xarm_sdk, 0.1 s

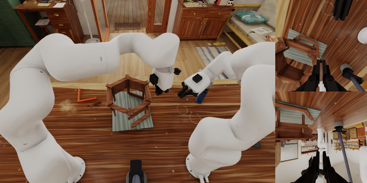R 367 -267 231, -44 81 -39, -89 -46 4, 8. L 344 -126 295, 1 0 -100, -88 -48 0, 6. Camera -83 -3 804, 64 -2 -77, -4 -100 0
right.set_servo_cartesian([366.8, -266.9, 231.1, 174.8, 67.0, -67.4])
right.set_gripper_position(76)
left.set_servo_cartesian([344.4, -126.3, 294.8, -179.7, -0.4, -61.1])
left.set_gripper_position(57)

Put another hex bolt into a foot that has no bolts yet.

right.set_servo_cartesian([354.3, -314.5, 215.5, 169.7, 57.7, -76.0])
right.set_gripper_position(86)
left.set_servo_cartesian([382.8, -81.4, 299.6, -180.1, 0.1, -62.5])
left.set_gripper_position(2)
